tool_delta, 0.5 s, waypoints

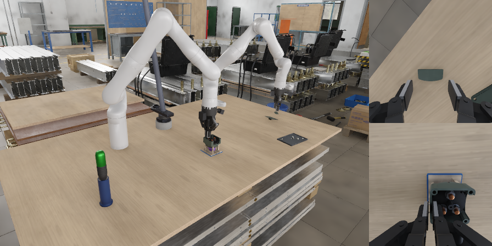R 126 553 1205, -1 100 0, 60 0 -80, 6. L 662 599 1754, 0 100 0, -12 0 -99, 57. Camera 645, 0 38 92, 100 -1 0

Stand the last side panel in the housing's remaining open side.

R501500500500500500502 L500500526
